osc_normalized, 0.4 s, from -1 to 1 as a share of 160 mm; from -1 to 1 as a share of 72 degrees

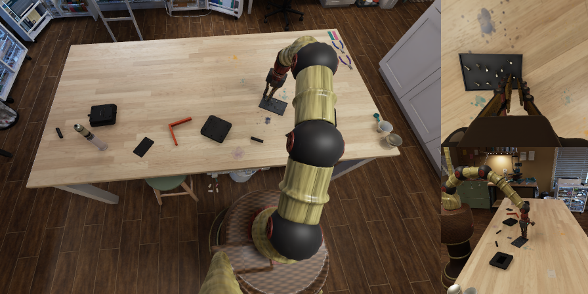R 757 -153 37, 4 9 -100, 46 88 10, 13. Base. Camera 41 184 954, 41 -4 -91, -9 -100 0

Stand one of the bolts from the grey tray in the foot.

[0.001, -0.002, -0.012, 0.000, 0.000, 0.000, 0.80, 0.000, 0.000, 0.000]
